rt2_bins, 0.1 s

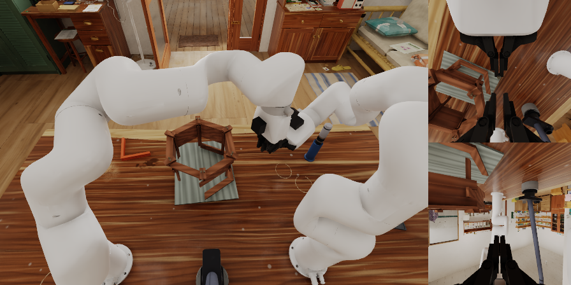R 359 -224 240, -48 82 -31, -86 -51 0, 2. L 330 -176 298, 0 0 -100, -86 -50 0, 11. Camera -83 -3 804, 64 -2 -77, -4 -100 0

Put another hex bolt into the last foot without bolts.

0 126 131 127 128 128 128 255 128 128 128 128 128 128 223
